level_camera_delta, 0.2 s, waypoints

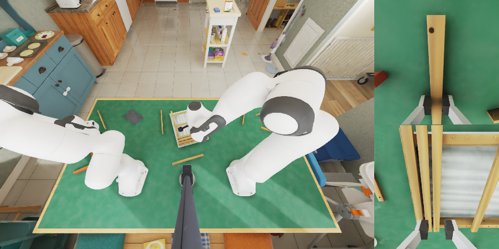R 49 793 409, 3 100 1, -28 0 96, 24. L -676 880 378, 0 100 0, -24 0 97, 14. Head 0 60. Camera 1656, 0 87 50, 100 0 0

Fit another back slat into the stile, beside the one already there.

R500500500 L501484501500500500486 E500500
